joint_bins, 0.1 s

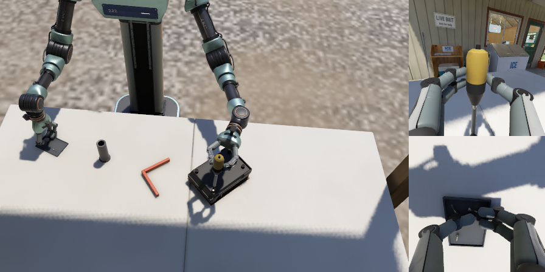R joints 22 13 75 15 -97 -167, 538 -324 769, 1 4 -100, -96 28 0, 5, tips 0 -12 130, 12 10 130, -12 10 131. L joints 31 28 59 113 -35 1, 767 394 1027, 94 -35 2, -35 -94 0, 30, tips 0 23 144, 12 -24 146, -12 -25 146. Torso joints 718. Base. Camera 1479 285 2164, -59 4 -81, -3 100 7

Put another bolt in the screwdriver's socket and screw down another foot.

128 128 127 128 128 128 10 128 128 128 128 128 128 128 128 128 128 128 128 128 128 128 31 128 128 128 128 128 128 128 128 128 128 128 128 128
